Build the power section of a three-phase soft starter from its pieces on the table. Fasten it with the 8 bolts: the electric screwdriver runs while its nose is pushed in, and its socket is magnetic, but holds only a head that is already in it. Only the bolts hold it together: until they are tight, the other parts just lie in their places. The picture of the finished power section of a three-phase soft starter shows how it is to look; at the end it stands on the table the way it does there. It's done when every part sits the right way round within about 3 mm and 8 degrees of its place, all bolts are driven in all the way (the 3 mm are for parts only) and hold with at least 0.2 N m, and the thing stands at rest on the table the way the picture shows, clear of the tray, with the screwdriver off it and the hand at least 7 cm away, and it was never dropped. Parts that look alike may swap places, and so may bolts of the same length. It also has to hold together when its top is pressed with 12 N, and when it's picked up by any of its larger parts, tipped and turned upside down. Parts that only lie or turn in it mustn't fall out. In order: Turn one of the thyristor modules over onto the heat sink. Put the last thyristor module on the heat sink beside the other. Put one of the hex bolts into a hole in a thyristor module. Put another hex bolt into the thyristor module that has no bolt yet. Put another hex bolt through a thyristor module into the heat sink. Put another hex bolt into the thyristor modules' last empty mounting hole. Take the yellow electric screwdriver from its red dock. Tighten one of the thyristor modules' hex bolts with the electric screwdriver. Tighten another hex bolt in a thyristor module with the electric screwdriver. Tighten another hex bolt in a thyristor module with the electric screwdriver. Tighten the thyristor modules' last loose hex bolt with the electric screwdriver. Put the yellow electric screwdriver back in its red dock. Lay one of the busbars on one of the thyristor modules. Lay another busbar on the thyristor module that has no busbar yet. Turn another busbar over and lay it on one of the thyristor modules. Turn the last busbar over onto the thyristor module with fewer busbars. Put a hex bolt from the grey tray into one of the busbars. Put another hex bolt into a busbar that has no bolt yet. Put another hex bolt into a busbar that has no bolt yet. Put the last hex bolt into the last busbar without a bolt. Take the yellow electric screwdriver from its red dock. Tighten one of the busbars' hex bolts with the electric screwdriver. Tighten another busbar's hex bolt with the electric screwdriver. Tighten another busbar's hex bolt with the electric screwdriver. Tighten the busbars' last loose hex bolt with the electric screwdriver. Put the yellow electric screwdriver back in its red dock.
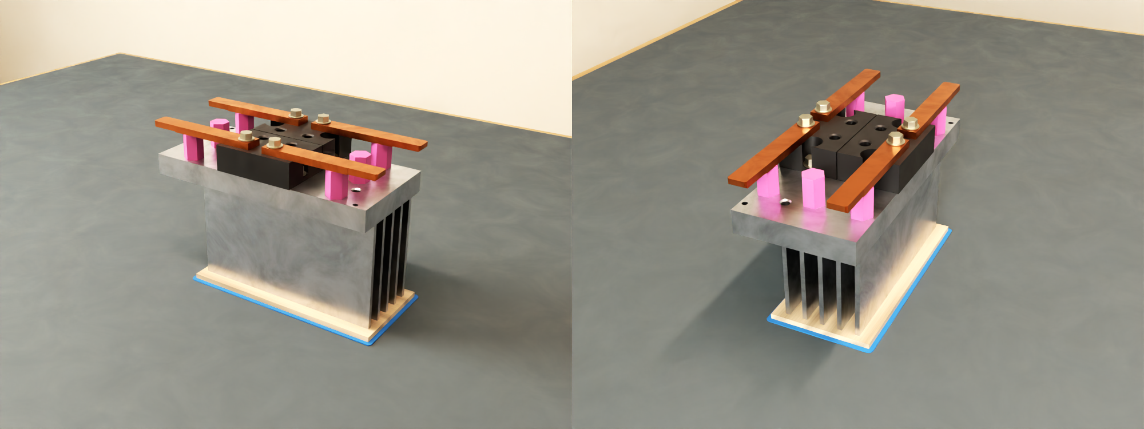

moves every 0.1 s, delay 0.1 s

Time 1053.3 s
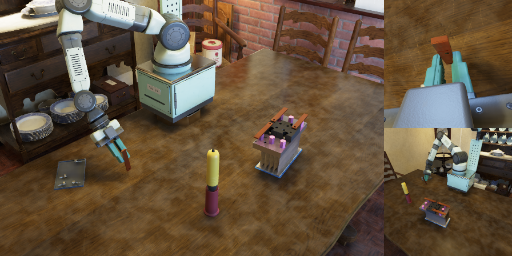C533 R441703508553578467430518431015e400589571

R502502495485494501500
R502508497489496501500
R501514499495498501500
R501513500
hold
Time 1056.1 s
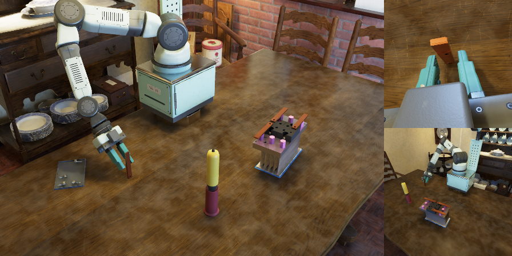C533 R443708506555571456437500422029e392603580

hold
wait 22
R501501500502500502500
R501501500505500506500
R501501499509500510500
R501502499511500514500
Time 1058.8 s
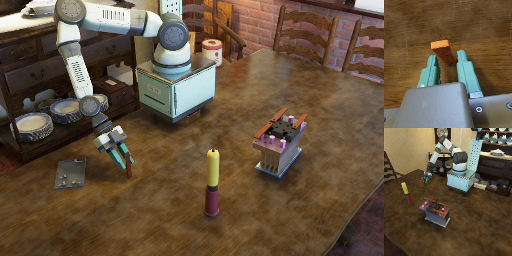C533 R443708506551576459437500422027e394600577

R502503499512500515500
R501503500512500515500
R501502500513499515500
R501501499513500516500
R501501499513500516500
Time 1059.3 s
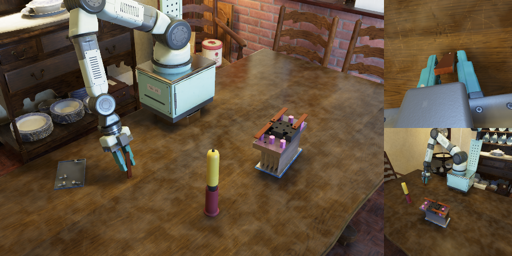C533 R444709505528593478437501422027e416581553

R501501499513500516500
R501502499513500516500
R500502499513500516500
R500502500513500516500
R500501500513500516500
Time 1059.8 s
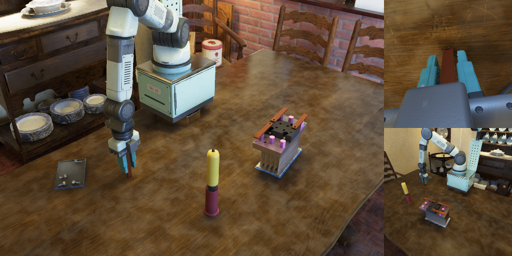C533 R444710505501600500437501422027e453575531

R501502500513500516500
R501501499513499517500
R501502499513500516500
R501502500513500516500e557534491
R501501500513500516500
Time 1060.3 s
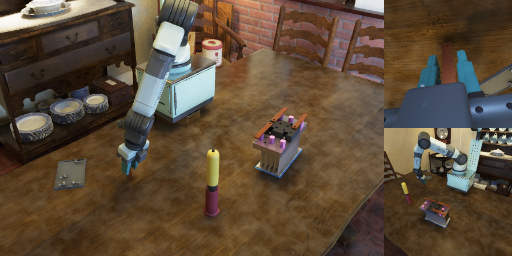C533 R444711504473594522437500423027e488584522

R500500499513500516500
R500501499512500515500
R501502500511500515500
R501501500510500512500
R500500499507500509500
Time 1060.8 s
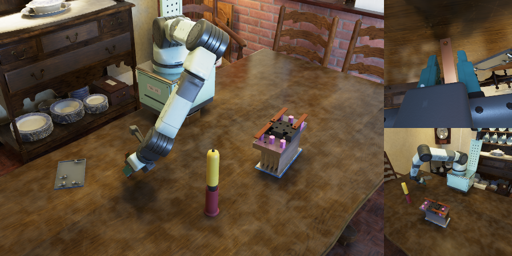C533 R445711504449576541437500422027e509603520

R500500499504500505500
hold
hold
R500500500500500500473
hold
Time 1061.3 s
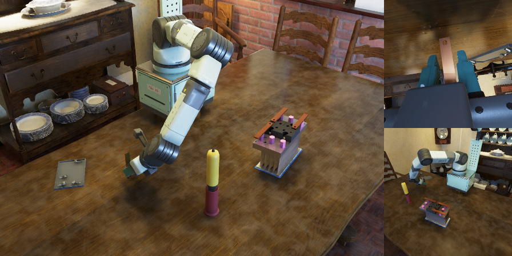C533 R445711504445570545437500423027e513609520

hold
hold
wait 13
R500493501
R500483501
R504470499500499498500
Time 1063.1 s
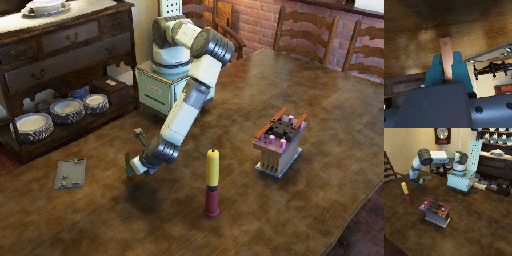C533 R445710504445570545437500423015e513609520

R509460496500497497500e506465512
R516453494499495494500
R523452493499493492500
R528454491498491489500
R533459490499489487500
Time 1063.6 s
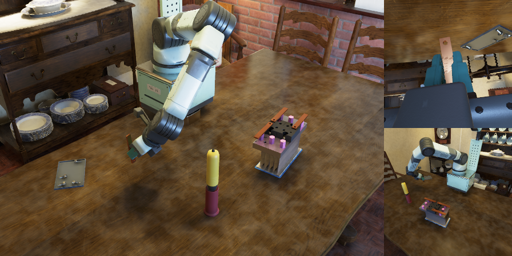C533 R451690502448575540442503418015e514589527

R535464491499489486500
R538468492499488486500e496464525
R539473493499488486500
R541477492499487485500
R542481493500487485500
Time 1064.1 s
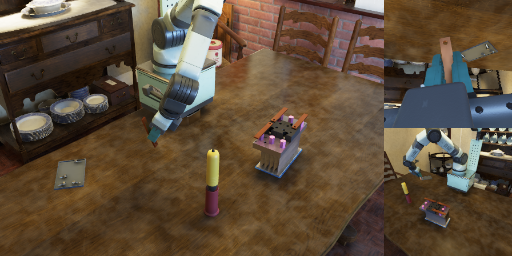C533 R470671497461588528463513408015e512567540

R543482494500487485500
R542484496500487485500
R541487496501487485500
R542489498501487485500
R543489499501488485500
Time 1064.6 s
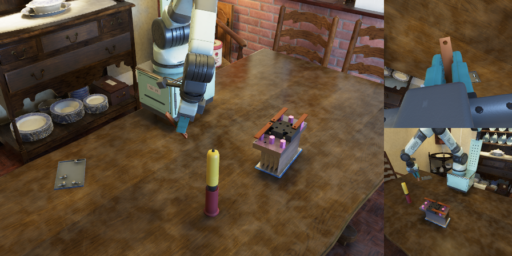C533 R492662495480596521491520402015e507558548

R543489500501488485500
R544489501502487485500
R545490502502486485500
R544491503502487485500
R544492505503487485500e501501499
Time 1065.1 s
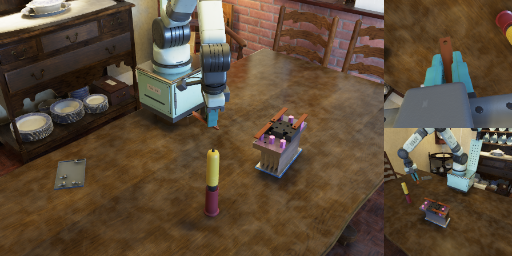C533 R514657495501598522519521404015e504555550

R543492507503487485500
R543494508503487485500
R542495509503488486500
R543497510504487486500
R543498511504487485500
